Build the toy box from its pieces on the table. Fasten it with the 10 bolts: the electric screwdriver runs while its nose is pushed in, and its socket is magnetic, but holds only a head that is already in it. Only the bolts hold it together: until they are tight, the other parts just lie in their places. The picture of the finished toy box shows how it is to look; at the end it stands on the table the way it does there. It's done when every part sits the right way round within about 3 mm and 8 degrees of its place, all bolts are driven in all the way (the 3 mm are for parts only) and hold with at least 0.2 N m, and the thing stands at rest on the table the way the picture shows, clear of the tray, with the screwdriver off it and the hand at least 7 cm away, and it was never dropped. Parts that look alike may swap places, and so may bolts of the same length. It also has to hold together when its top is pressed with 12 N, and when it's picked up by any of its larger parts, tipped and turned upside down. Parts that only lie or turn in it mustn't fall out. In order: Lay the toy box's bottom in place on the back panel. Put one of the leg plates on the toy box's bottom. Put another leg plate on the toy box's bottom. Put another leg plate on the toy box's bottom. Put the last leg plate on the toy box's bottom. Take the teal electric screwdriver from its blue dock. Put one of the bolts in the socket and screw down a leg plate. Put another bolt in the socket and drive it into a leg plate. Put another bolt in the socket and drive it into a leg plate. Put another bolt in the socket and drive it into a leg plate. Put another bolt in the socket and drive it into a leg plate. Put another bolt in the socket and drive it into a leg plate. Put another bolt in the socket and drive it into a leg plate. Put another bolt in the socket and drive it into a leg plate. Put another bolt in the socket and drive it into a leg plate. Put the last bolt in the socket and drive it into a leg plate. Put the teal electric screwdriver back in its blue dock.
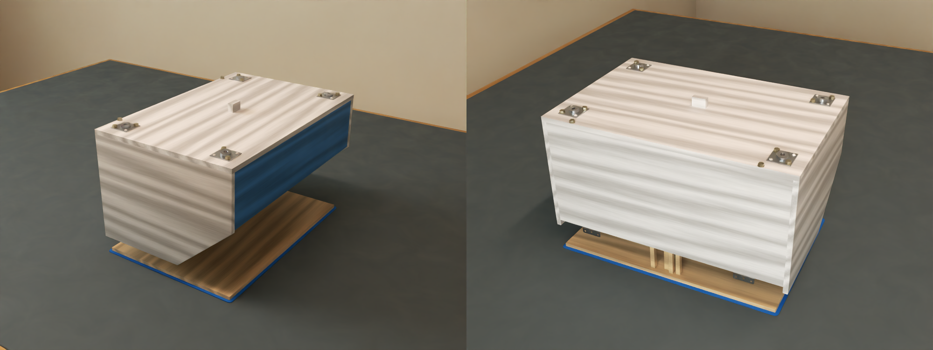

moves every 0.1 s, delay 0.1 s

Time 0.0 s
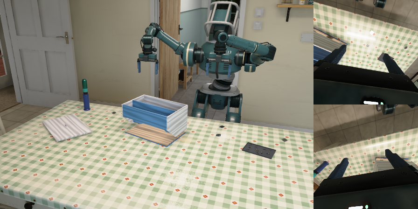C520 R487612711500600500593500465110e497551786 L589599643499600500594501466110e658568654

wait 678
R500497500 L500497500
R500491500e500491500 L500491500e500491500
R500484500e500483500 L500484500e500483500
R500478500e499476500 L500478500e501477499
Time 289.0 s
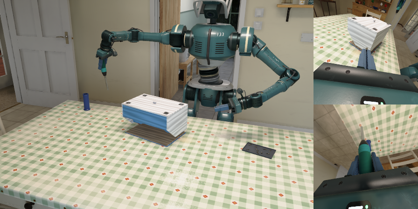C520 R419599696474595518460506409034e463557754 L577632608403521508508497600002e691603645

R547495475498485496500e499501497 L493490506499500507500
R545495474498485496500 L496495503
R546495472499485496500 L499498501500500501500
R547494472499485497500
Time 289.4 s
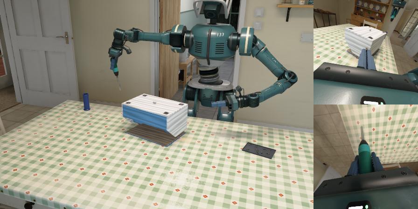C520 R438597685476596510481505402034e462557752 L574628611401513508508499600002e690605646

R547494474498485497500
R546493475498485497500
R546493474498485497500e493495478
R546494474498485498500 L500500500
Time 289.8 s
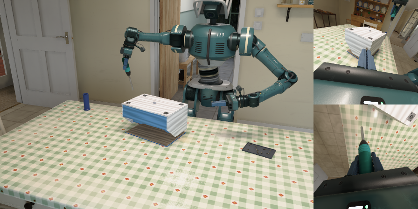C520 R458594674477597503503503400034e460556744 L574628610401513508508499600002e690605646

R544495474498485498500
R544496474498485498500e494495469
R545495473498485499500 Le500501500
R545494473497485499500e497492461
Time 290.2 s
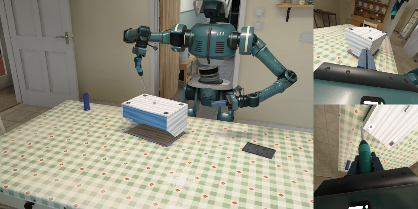C520 R477592663480598495525500403034e457555730 L574628610401513508508499600002e690604646

R544494474498485499500 Le501503499
R544492474497485500500e502488458
R545494474497485501500
R545491473497485501500
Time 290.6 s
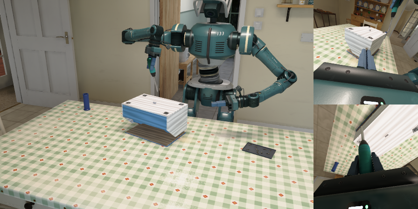C520 R496590652481597487546497411034e458551711 L574628610401513508508499600002e690604646

R546495474498485500500e512492453
R545494474497485500500
R545492474497485501500
R545492474497485502500
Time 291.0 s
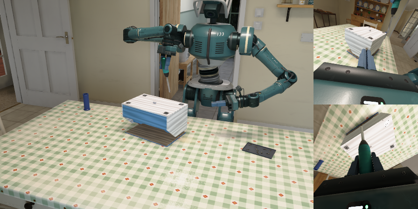C520 R516588640484597479565494424034e465548691 L574628610401513508508499600002e690605646

R546494475497485502500
R546495475496486502500
R545495474496486502500
R545494474497485502500e532491466
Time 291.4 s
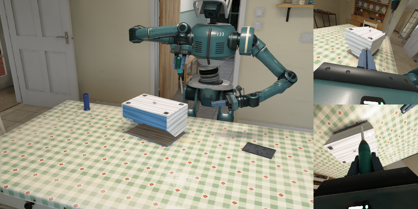C520 R535585629486595472580494440034e477545673 L574628610401513508508499600002e690605646

R545493475497485502500
R544492475496486503500
R544493475496486504500
R541494476496486504500
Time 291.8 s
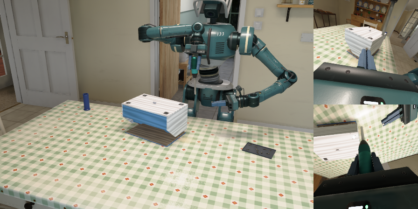C520 R555583618489593465591495459034e493541660 L574628610401513508508499600002e690605646

R537497479496487503500
R531501483497490502500
R524504486498492502500
R518505489498494501500
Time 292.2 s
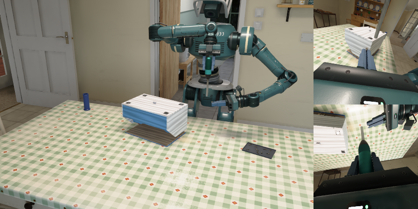C520 R570583610491591459597499475034e504541654 L575628610401513508508499600002e690605646

R512504493498496501500
R505502497
R502500499500499500500
hold
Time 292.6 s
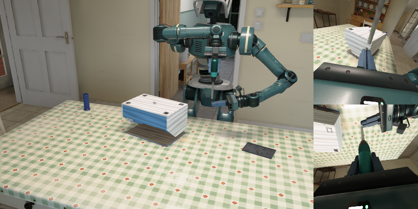C520 R574584607492590457598500480034e507541652 L575628610401513508508499600002e690605646

hold
hold
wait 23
L500498501
L500495501
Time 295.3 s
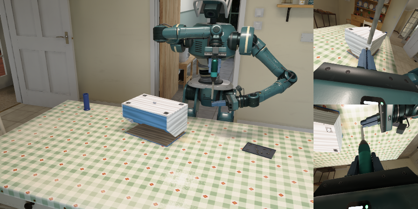C520 R574584607492590457598499480034e507541652 L574628610401513508508499600002e690605646

L500494501
L500494500
L500495500
L499495500
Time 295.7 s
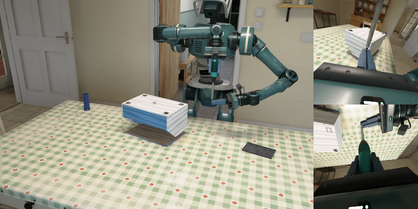C520 R574584607492590457598499480034e507541652 L575625611401513508508499600002e691604646

hold
L500498500
hold
hold
L500499500
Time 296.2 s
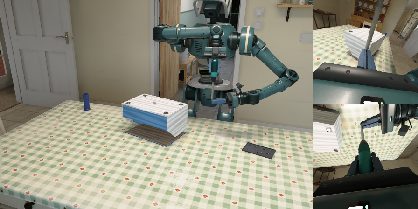C520 R574584607492590457598499480034e507541652 L574624611401513508508499600002e691603645

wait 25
L499499501500500501490
hold
hold
R500499500500499500500 L500498500500505500500
R501500500500497500500 L500498500500510500500
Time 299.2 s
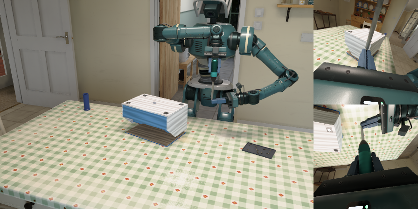C520 R574584607492590457598500480034e507541652 L574624611401513509509499600002e691603645

R500500500500496499500 L500499500500513500500
R500500500500495499500 L500499501500513500500
R501500500500495500500 L500499501500513500500
R502500500500496500500 L501501501500513500500
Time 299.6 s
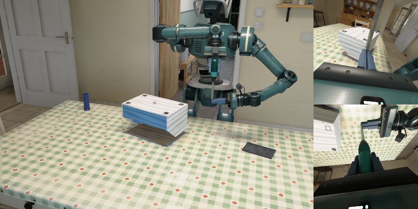C520 R574584607495590456599499487034e506541653 L574624611405513527527499596002e685604639

R501500500500496500500 L501500500500513500500
R500499500500495500500 L500500500500513500500
R500499500500495500500 L499500500500513500500
R500500499500496500500 L499500500500513500500
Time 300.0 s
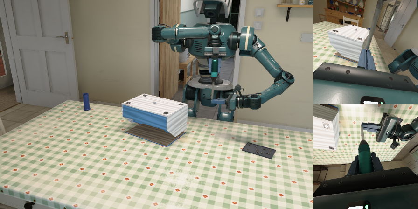C520 R575584607497590456600500493034e505542653 L575624611412513545546499589001e678604634

R500499500500496499500 L500500500500513500500
R501499500500496499500 L500500501500513500500
R501499501500495500500 L500500501500513499500
R501499501500495500500 L500500501500513499500
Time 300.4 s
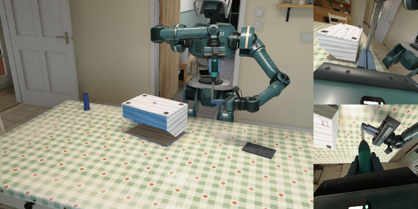C520 R575584607500590456600500499034e504542654 L575624611422513562562499578002e669604628

R500499500500496499500 L500500500500513500500
R500499500500496499500 L500500500500512500500
L499500500500505500500
R501499500500501500500 L499500500500496500500
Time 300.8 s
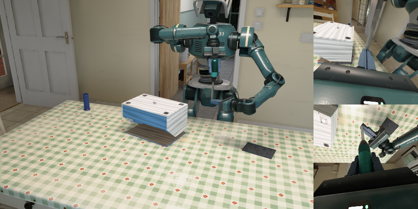C520 R575584607503590456600499506034e502543654 L575624611435513575575499566001e661602624

L500500500500494500500
L501499500
L500499500500499500500
hold
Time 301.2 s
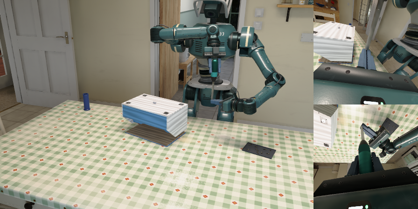C520 R575584607502590456600500504034e503543654 L575624611431513571571499570002e664603625

hold
L500500500
hold
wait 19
L500500500500500500514
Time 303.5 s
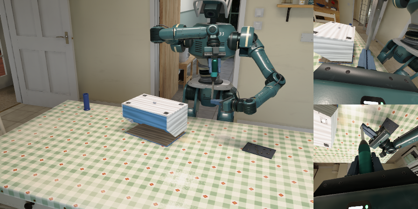C520 R575584607502590456600500504034e503543654 L575624611430513571571499570002e664603625

L500500500500500500508
hold
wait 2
L501500499
R499499500 L504499496
